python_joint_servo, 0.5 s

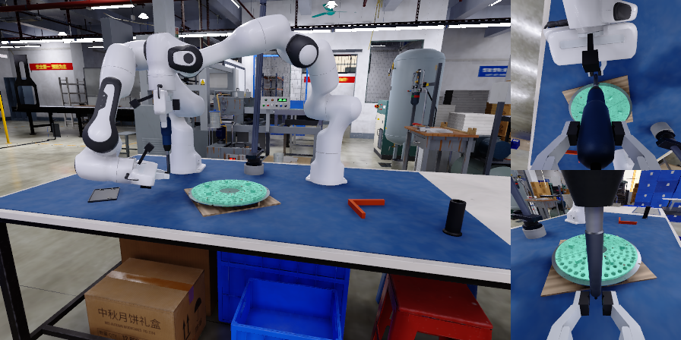R joints -11 38 8 117 54 91 23, 494 -209 103, -47 87 -17, 88 47 0, 14. L joints 27 35 35 81 -21 70 -4, 488 -203 287, 1 1 -100, -93 -38 -1, 36. Camera 1406 326 380, -95 -21 -24, -22 97 1
right.servo_j([-0.192, 0.667, 0.136, 2.046, 0.946, 1.584, 0.406])
right.gripper.move(0.014)
left.servo_j([0.468, 0.616, 0.612, 1.412, -0.369, 1.228, -0.063])
left.gripper.move(0.036)

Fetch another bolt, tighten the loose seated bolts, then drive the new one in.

left.servo_j([0.464, 0.609, 0.622, 1.393, -0.366, 1.256, -0.107])
left.gripper.move(0.027)
